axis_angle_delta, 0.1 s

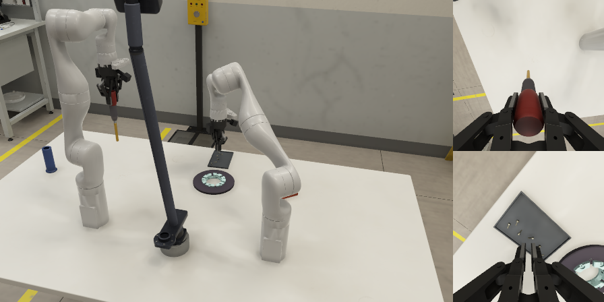R 609 8 75, 0 0 -100, -71 -70 0, 8. L 389 391 353, 0 0 -100, -98 17 0, 34. Camera -1001 -411 991, 85 20 -49, 24 -97 2

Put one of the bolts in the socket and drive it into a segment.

right position: 0.0 0.2 -0.5; rotation: 0.00 0.00 -1.00 12.7; gripper: 0.9
left position: 1.0 -5.4 0.1; rotation: -0.02 0.02 -1.00 6.3; gripper: 2.4
